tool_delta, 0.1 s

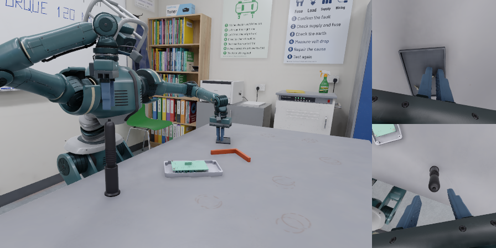R -218 101 701, 0 100 1, 12 1 -99, 52. L 197 363 1305, 5 99 10, -89 0 46, 10. Base. Camera 379, 1 22 98, 100 -2 0

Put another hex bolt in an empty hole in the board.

R500500500500500500500 L500500500500500500494 B500500500
